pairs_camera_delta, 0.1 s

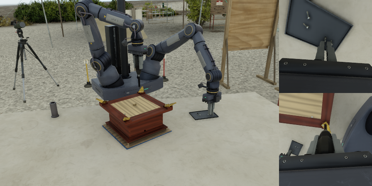R -7 -153 1323, 4 93 37, -72 -23 66, 31. L 425 112 1380, 3 93 36, 85 -22 48, 5. Base. Camera 659, -3 -93 -37

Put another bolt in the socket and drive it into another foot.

R: position x=+0 y=-1 z=+0 grip=-10 | L: position x=+0 y=+0 z=+0 grip=+2 | base forward=+0 left=+0 turn_left=+0.0
